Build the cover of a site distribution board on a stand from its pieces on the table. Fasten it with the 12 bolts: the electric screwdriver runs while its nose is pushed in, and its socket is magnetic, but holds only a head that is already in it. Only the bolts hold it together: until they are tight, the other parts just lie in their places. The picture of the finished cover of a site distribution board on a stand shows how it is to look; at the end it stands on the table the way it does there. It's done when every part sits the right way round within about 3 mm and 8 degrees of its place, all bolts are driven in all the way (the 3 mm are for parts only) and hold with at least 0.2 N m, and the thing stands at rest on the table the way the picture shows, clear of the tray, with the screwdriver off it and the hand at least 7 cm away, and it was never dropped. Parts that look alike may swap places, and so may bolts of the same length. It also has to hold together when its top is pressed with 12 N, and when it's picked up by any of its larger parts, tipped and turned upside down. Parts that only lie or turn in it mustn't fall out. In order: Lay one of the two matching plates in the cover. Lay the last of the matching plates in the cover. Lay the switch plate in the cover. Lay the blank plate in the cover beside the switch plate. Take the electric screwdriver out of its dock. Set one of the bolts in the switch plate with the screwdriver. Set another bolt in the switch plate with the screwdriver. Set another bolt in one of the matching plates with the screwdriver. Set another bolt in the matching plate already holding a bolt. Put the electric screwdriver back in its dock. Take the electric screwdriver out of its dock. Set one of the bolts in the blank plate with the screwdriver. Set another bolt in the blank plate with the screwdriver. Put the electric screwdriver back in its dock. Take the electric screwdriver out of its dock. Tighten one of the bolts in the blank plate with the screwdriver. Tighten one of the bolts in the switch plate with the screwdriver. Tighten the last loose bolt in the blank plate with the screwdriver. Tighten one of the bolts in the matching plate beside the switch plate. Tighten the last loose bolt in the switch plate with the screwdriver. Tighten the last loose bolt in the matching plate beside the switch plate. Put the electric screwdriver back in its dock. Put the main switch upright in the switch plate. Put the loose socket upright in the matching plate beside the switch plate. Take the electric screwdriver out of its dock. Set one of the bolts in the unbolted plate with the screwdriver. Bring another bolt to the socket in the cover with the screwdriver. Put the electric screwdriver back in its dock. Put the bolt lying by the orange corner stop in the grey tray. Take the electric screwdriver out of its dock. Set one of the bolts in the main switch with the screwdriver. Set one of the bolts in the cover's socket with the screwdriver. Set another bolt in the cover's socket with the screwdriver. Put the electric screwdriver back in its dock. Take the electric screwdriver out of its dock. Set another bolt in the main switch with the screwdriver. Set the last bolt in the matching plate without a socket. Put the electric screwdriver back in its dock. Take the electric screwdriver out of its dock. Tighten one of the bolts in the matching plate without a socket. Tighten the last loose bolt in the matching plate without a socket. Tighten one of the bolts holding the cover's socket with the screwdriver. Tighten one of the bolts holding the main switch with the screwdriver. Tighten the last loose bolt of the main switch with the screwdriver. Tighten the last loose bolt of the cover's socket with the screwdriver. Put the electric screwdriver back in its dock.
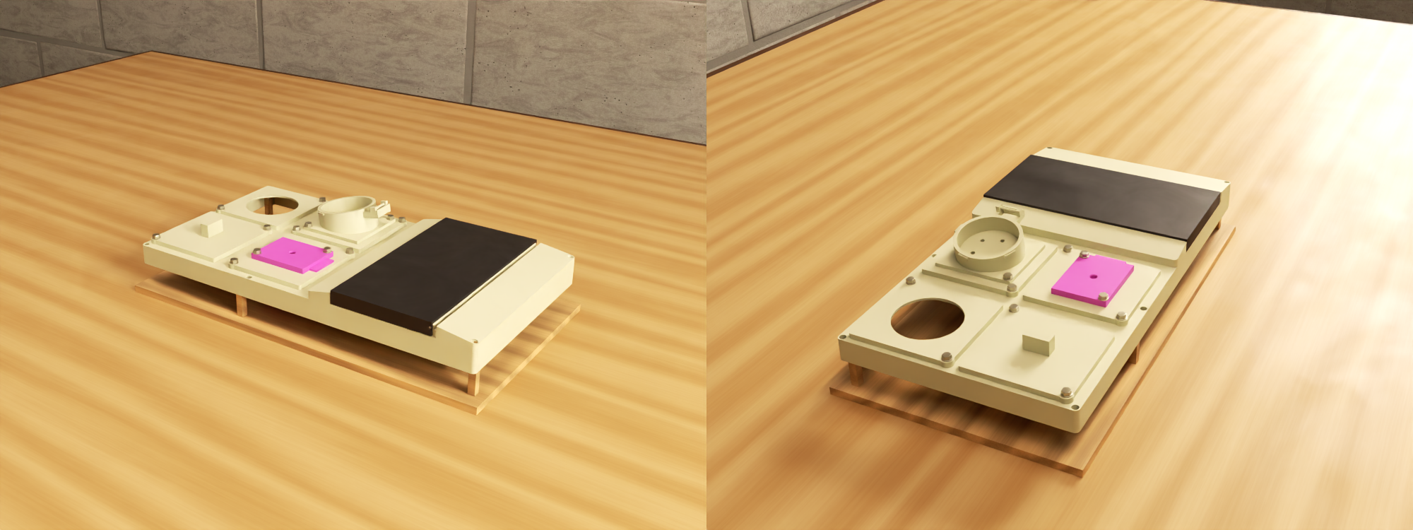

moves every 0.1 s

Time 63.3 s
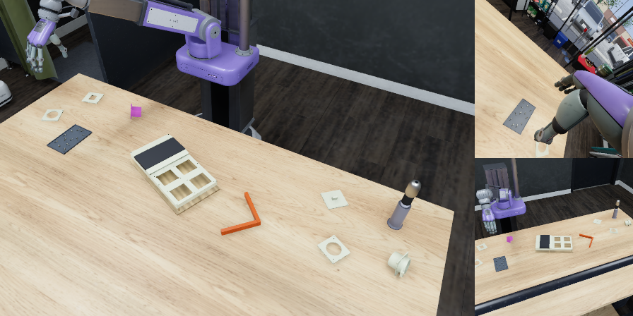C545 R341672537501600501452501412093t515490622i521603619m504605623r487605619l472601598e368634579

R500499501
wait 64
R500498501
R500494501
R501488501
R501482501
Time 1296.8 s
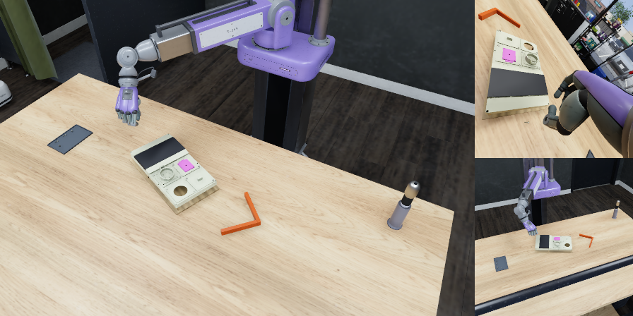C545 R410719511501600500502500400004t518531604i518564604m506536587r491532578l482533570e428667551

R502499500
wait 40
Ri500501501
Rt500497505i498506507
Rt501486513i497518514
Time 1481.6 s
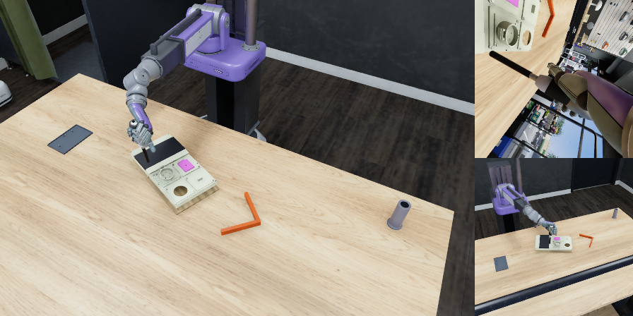C545 R415703463449543426585509448000t565595579i521544587m505536582r489535578l473540574e425677537

R479506509516507496500
R477507511515508496500
R476508513515510496500
R476507514515511497500
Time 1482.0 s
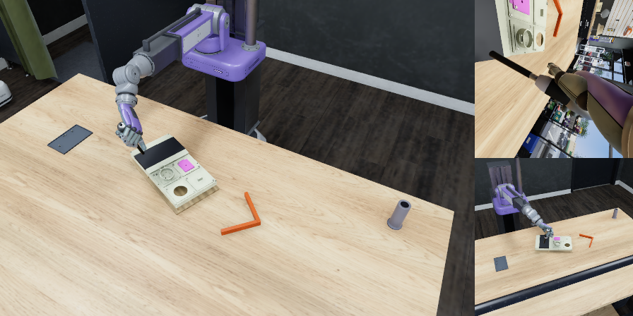C545 R406707467445561444579517441000t565595579i521544587m505536582r489535578l473540574e419672534

R476507515514512497500
R475508516513512498500
R473509517513513499500
R473509517513514499500
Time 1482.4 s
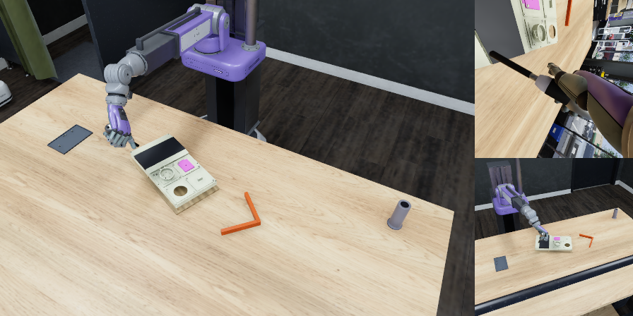C545 R394712475438571467568528432000t565595579i521544587m505536582r489535578l473540574e414670531

R474509518512515499500
R475508517511515500500
R474507517510515501500
R474506518510515501500
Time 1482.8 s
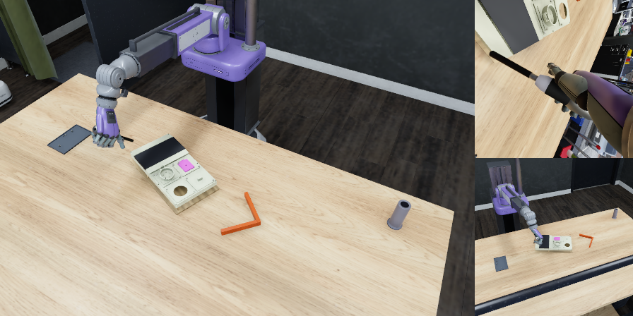C545 R383716482434575493553539425000t565595579i521544587m505536582r489535578l473540574e410669528

R474504519509516501500
R476503518508516502500
R476502519508516503500
R477502521507516504500
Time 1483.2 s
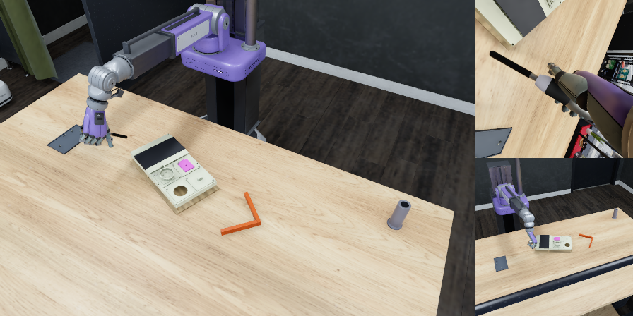C545 R372718491433572518533551420000t565595579i521544587m505536582r489535578l473540574e405670525

R478501521506516504500
R479500520506516504500
R479498519505516505500
R479497518505515506500
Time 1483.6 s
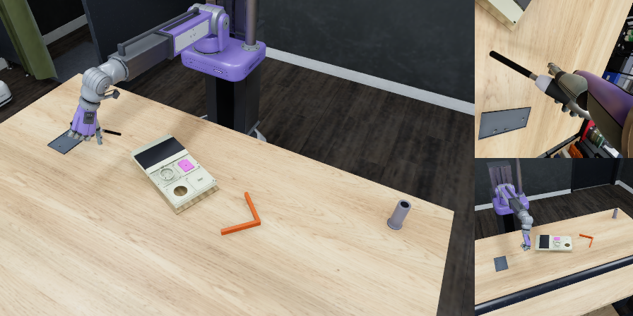C545 R362719500435565540509559420000t565595579i521544587m505536582r489535578l473540574e401671524

R479497517504516506500
R480496517504516506500
R481496518503516507500
R481495518503516508500
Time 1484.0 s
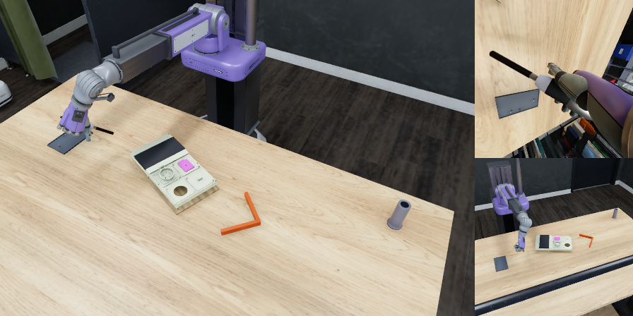C545 R354717508441556558484563424000t565595579i521544587m505536582r489535578l473540574e396672522

R482495517503515508500
R482495516502515508500
R483495516501515509500
R484494516501515510500
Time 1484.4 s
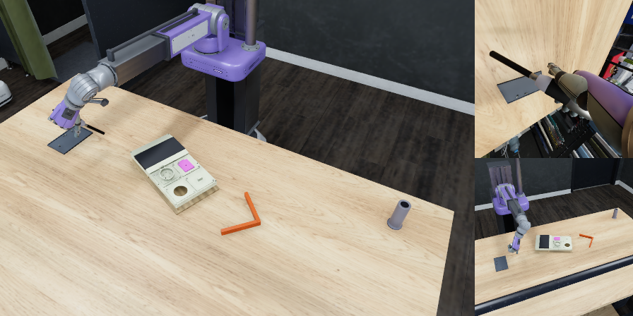C545 R346715516450547573460561432000t565595579i521544587m505536582r489535578l473540574e392674521

R484494517501515510500
R484494517501515511500
R485495516501514511500
R487495515500513511500
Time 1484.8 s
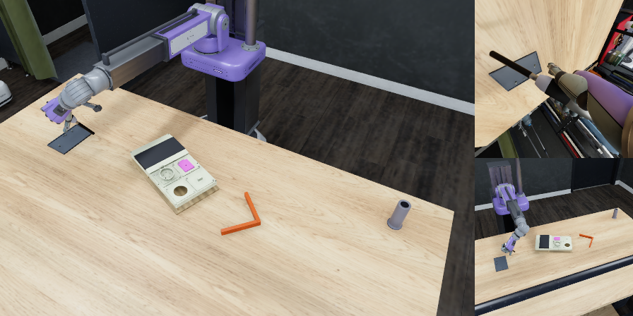C545 R340713523461539583436554445000t565595579i521544587m505536582r489535578l473540574e387677519

R488495514500513512500
R488496514500513512500
R488496513499512513500
R489496513499512513500
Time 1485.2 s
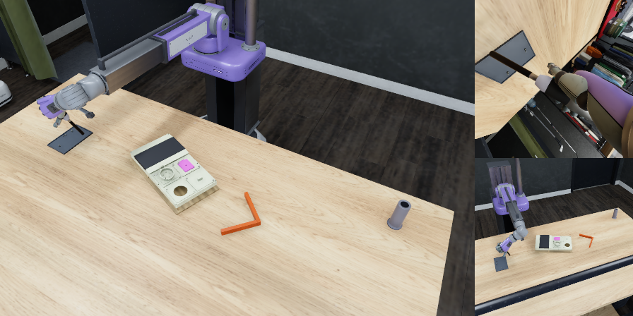C545 R335711529471533590418540459000t565595579i521544587m505536582r489535578l473540574e384681518

R490497512499512513500
R489498511499511514500
R489499511499510514500
R489501511499510513500
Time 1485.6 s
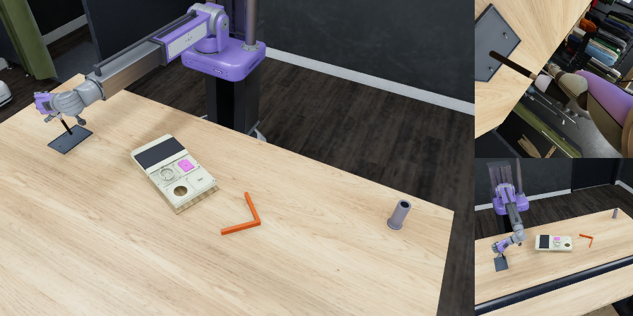C545 R330711534480529594406521473000t565595579i521544587m505536582r489535578l473540574e379687517

R489504511499508511500
R487507511499506509500
R488509510499504506500
R490509508499502503500
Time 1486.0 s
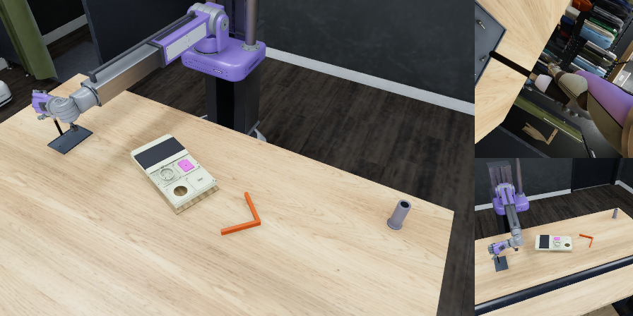C545 R325714538485528595402508483000t565595579i521544587m505536582r489535578l473540574e374694518

R494507506500501501500
R497505504
R499502502499500500500
hold
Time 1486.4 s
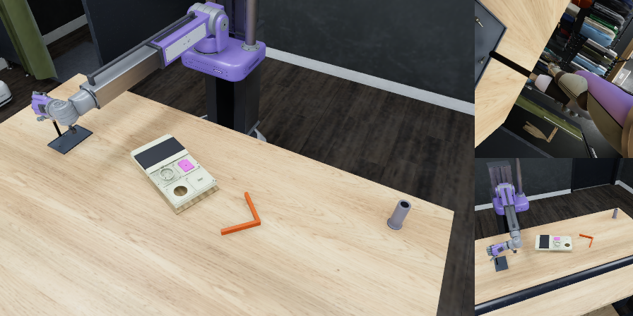C545 R324717540486527595402506484000t565595579i521544587m505536582r489535578l473540574e372696519

hold
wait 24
R500499501
R501500504
R502501507
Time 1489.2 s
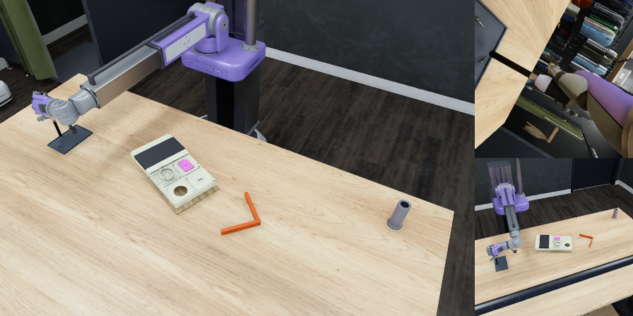C545 R324717541486528595402506484000t565595579i521544587m505536582r489535578l473540574e372696519

R504502510
R505503512
R504503511
R503502507
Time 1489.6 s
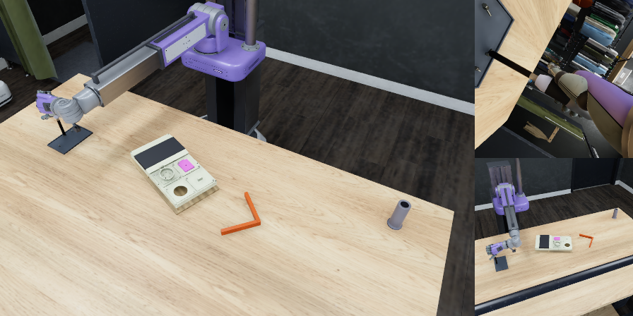C545 R325719545486528595402506483000t565595579i521544587m505536582r489535578l473540574e374698524

R502501503
R501501502
R500501501
R500500501
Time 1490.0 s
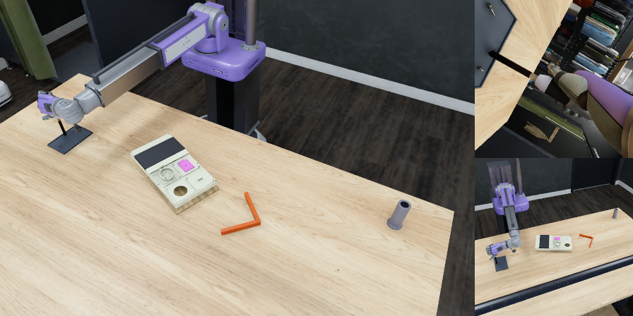C545 R326720545486528595402506484000t565595579i521544587m505536582r489535578l473540574e374699524

R500500501
hold
hold
hold
hold
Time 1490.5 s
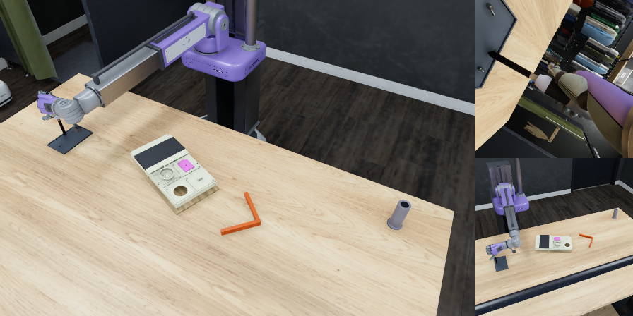C545 R326720545486528595402506484000t565595579i521544587m505536582r489535578l473540574e374699524

hold
hold
R500499499500497500500
R500500494500489500500
R500500489499483500500
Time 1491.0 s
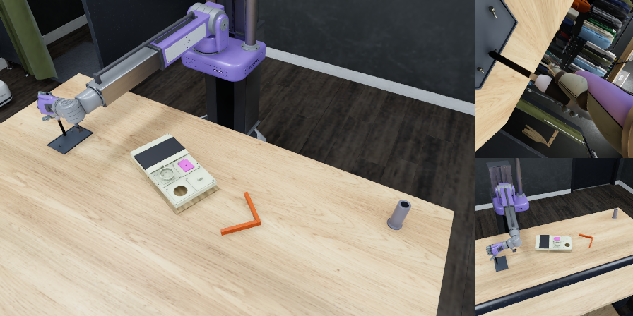C545 R325720544480528594403507477000t565595579i521544587m505536582r489535578l473540574e376699525

R500500487499481500500
R499500486500481500500
R499500486500481500500
R500500485500481500500
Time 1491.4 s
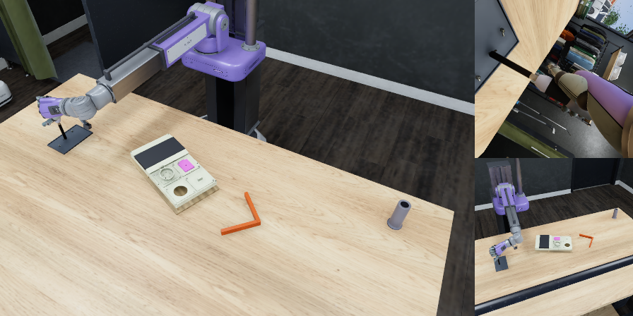C545 R324720537455528585413507452000t565595579i521544587m505536582r489535578l473540574e384699531

R501501485500481501500
R501501485499481501500
R500501486499481500500
R500500485500481500500
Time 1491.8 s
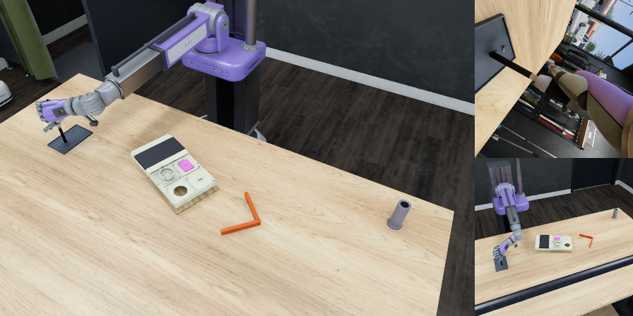C545 R323720530434529570429506430000t565595579i521544587m505536582r489535578l473540574e389699537

R500500484500481500500
R501501484499481500500
R501501484499481500500
R502501484500481500500
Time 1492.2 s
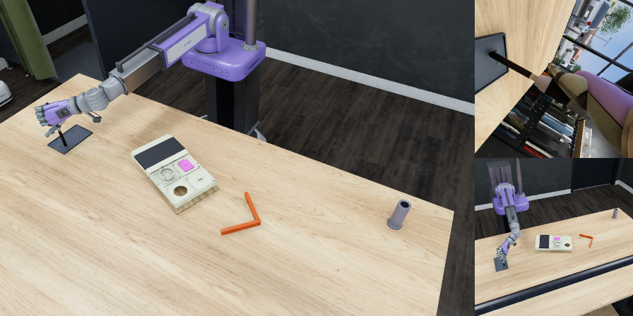C545 R323720522418529549450506414000t565595579i521544587m505536582r489535578l473540574e391699543

R502501484500480500500
R502501486499484501500
R501500491499492501500r500499496
R501500494
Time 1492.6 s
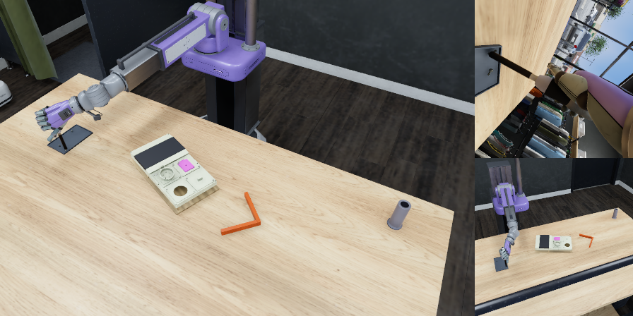C545 R324720516409529531469506405000t565595579i521544586m505536582r489535578l473540574e391699548

R501500495
R500500496
R499500497i500498495
R499500498
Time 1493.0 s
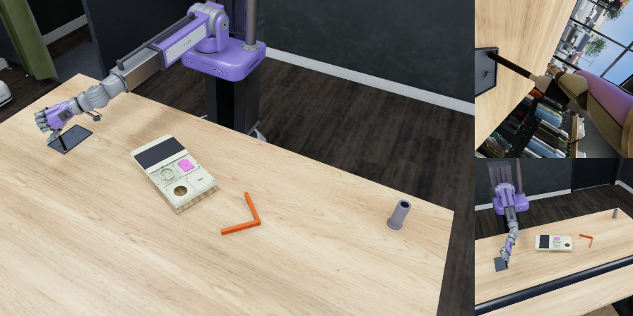C545 R324720514409528531470506405000t566595579i521544586m505536582r489535578l473540574e391699546

R500500499
R500499499
R500498500
R500496501
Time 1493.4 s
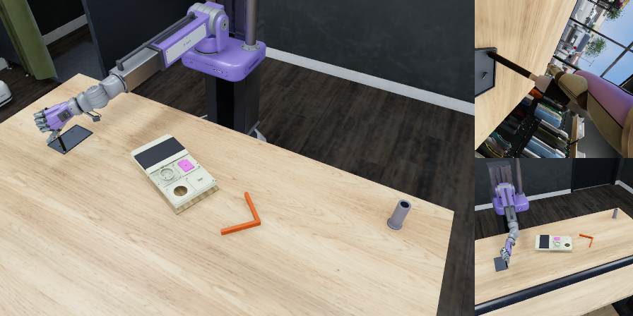C545 R323720513409528531470506405000t566595579i521544586m505536582r489535578l473540574e391699546

R500494501
R499494502499501499500
R499496505498503498500
R498498509495505497500
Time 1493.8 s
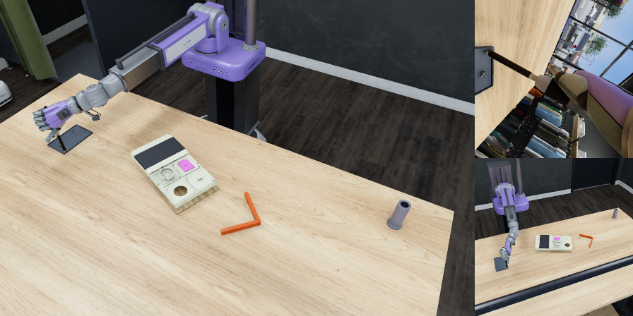C545 R323718514410530532468505405000t566595579i521544586m505536582r489535578l473540574e390697545

R497498514492509495500
R496499517491511494500
R496500518490513493500
R497502518490513493500
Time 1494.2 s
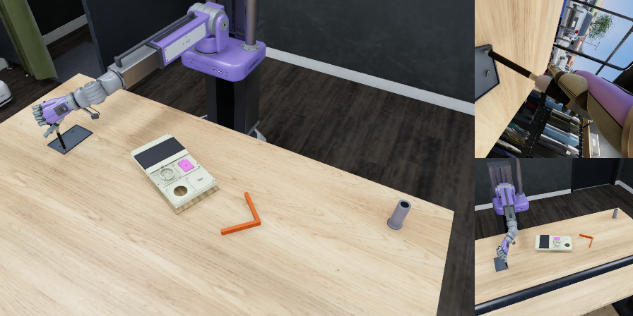C545 R322719521418541541454497411000t566595579i521544586m505536582r489535578l473540574e389695547

R499503518490513493500
R500505518490513493500
R500506517490513493500
R501507517490514493500
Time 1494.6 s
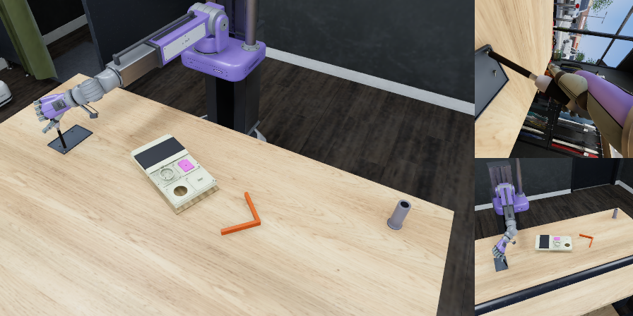C545 R322722528432555548437490423000t566595579i521544586m505536582r489535578l473540574e387694548

R502507517489514493500
R503508518489513493500
R503509517490513493500
R504509516490513493500
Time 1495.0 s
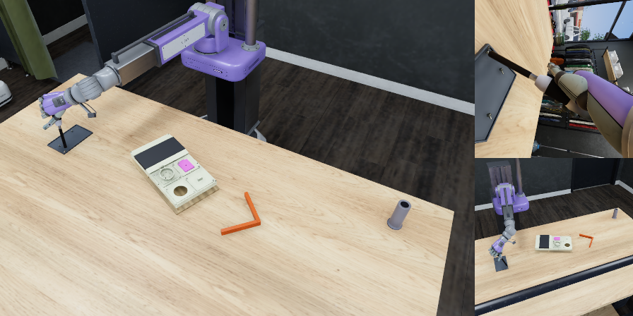C545 R323727535447568551422486439000t566595579i521544586m505536582r489535578l473540574e386694550

R506509515490513493500
R507510515489513492500
R507510514489513492500
R508510513490513493500
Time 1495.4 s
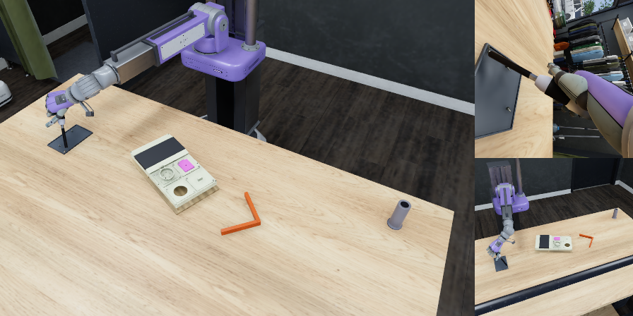C545 R327733541465581547411486457000t566595579i521544586m505536582r489535578l473540574e384693553

R509510512490514493500
R509510511490514493500
R509511511489513493500
R510512510489513493500
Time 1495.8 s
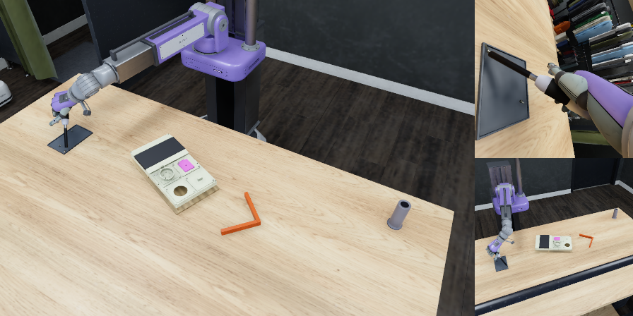C545 R331738546482590540403490477000t566595579i521544586m505536582r489535578l473540574e383694555

R511512509490513493500
R512512507490513493500
R513512507490512493500
R511511506491511494500
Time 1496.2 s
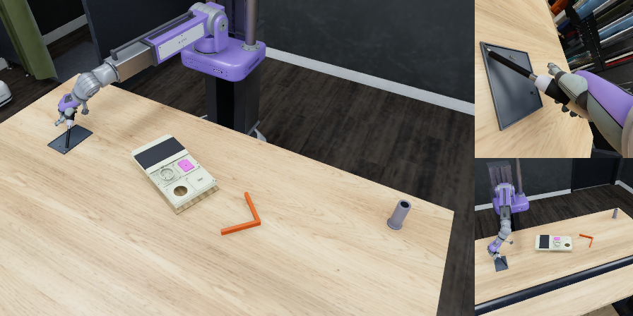C545 R337744548497596528400498497000t566595579i521544586m505536582r489535578l473540574e383695558

R507508505494508496500
R504504503496505497500
hold
hold
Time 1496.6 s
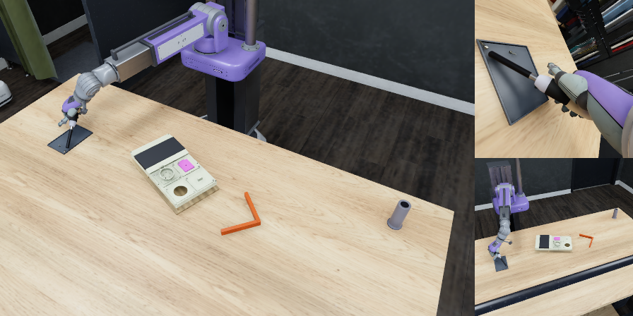C545 R339747549504597522400502506000t566595579i521544586m505536582r489535578l473540574e382696560

hold
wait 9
R501499500
R500500499
R500500498
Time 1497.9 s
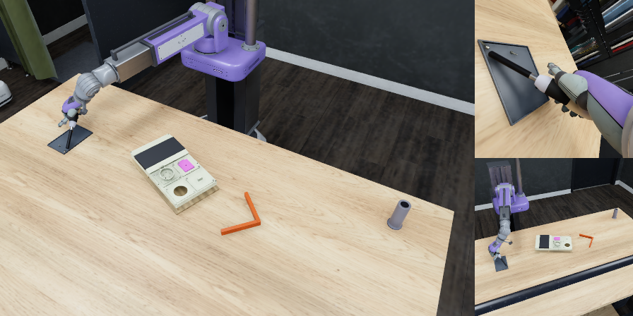C545 R339748549504597522400502506000t566595579i521544586m505536582r489535578l473540574e382696559

R499501498
R499501498
R499500498
R499500498
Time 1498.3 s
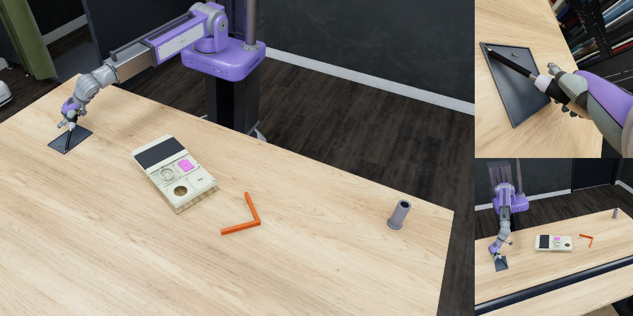C545 R339748548504598521400502506000t566595579i521544586m505536582r489535578l473540574e382697558

R498500498
R500501498500501501500
R505503499498505501500
R511506499497508500500
